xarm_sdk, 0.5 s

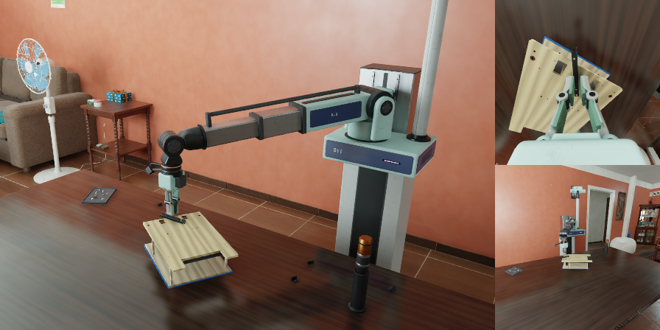R 705 -398 118, 1 0 -100, -100 -5 -1, 10. Base. Camera 1734 568 792, -78 -52 -35, -56 83 3
arm.set_servo_cartesian([705.4, -398.2, 118.2, -179.3, -0.2, -87.3])
arm.set_gripper_position(89)
base.move(0.0, 0.0, 0.0)

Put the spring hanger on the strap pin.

arm.set_servo_cartesian([704.2, -398.0, 99.6, -178.6, -0.2, -87.3])
arm.set_gripper_position(94)
